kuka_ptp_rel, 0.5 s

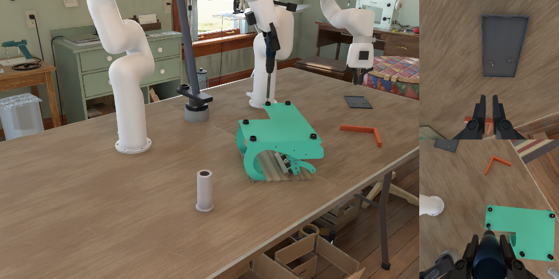R joints 27 -19 25 121 13 57 -13, 315 69 350, 17 31 -94, 87 -49 0, 34. L joints -85 -4 33 139 21 48 68, 336 618 126, 16 -17 -97, 71 71 0, 11. Camera 1173 -911 616, -69 58 -43, 64 77 0

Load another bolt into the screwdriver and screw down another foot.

R: GRIP(19.7)
L: PTP_REL {A1 0.61, A2 6.99, A3 -0.93, A4 4.66, A5 3.29, A6 -15.14, A7 13.30}
